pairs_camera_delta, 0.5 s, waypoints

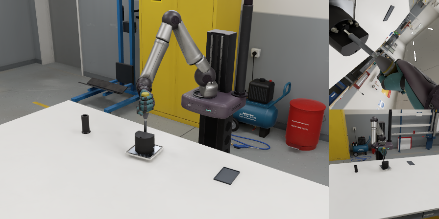R -123 3 1674, -55 37 -75, 83 36 -43, 0, tips 36 62 104, 19 34 73, 5 35 74, -9 28 69, -20 28 68. Base. Camera 880, 1 -92 -38

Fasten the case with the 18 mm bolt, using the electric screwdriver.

position x=+0 y=+2 z=+0 rotation rx=+0.3 ry=+0.1 rz=-0.2 thumb thumb_x=-2 thumb_y=+11 thumb_z=-7 index index_x=+1 index_y=+10 index_z=-19 middle middle_x=+0 middle_y=+8 middle_z=-24 ring ring_x=-1 ring_y=+12 ring_z=-19 little little_x=-2 little_y=+13 little_z=-22 | base forward=+0 left=+0 turn_left=+0.0
